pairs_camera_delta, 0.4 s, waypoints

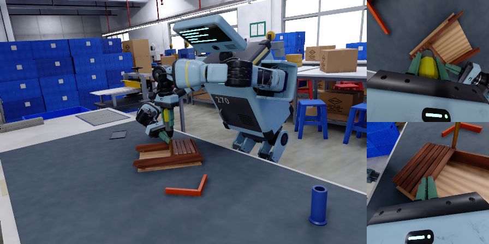R -71 93 1345, 67 59 -46, -68 24 -69, 4. L -64 2 1158, 8 96 27, -67 -15 73, 33. Base. Camera 513, -8 -96 -27

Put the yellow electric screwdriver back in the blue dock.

R: position x=+0 y=+3 z=+1 rotation rx=+0.1 ry=+0.1 rz=+0.0 grip=+3 | L: position x=+1 y=+5 z=+0 rotation rx=-0.2 ry=+0.5 rz=-0.1 grip=-32 | base forward=+0 left=+0 turn_left=+0.0
